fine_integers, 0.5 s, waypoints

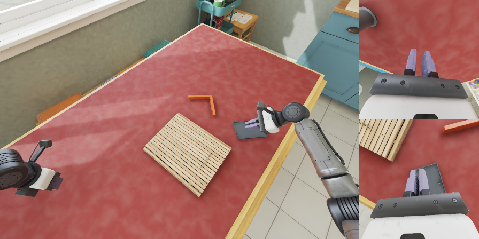R 573 -313 83, 13 66 -74, 99 -7 11, 6. L 330 420 129, 0 0 -100, -15 -99 0, 16. Base. Head 0 58. Camera 229 0 680, 54 0 -84, 0 -100 0
57258,-31296,8299,-18683,-18102,-8217,617,33005,41996,12908,-31320,2423,15,1576,0,0,0,-45,10057

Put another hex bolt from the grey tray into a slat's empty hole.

51937,-20990,8653,-19495,-24181,-2711,17,33003,41984,12904,-31313,2424,16,1576,38,40,3,-67,10055
